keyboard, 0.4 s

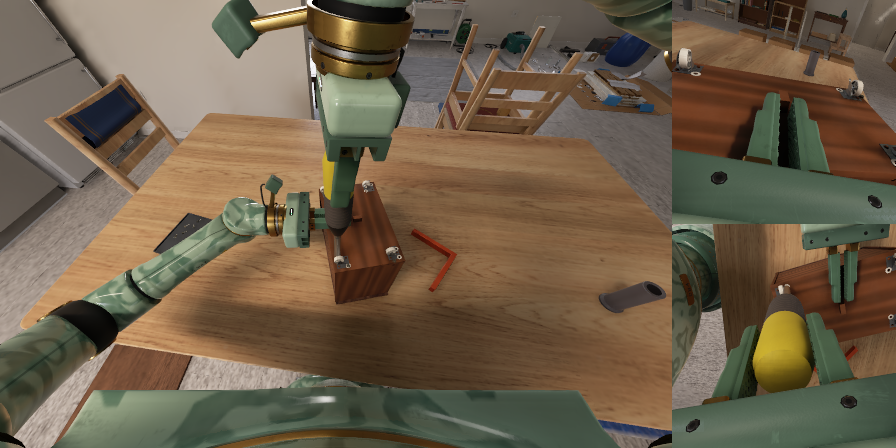R 2 185 195, -10 100 -2, -13 0 99, 37. L 18 369 284, 100 3 5, 5 0 -100, 9. Base. Head 0 54. Camera 563, 0 81 59, 100 0 0

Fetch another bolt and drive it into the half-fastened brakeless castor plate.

R> f4 x37
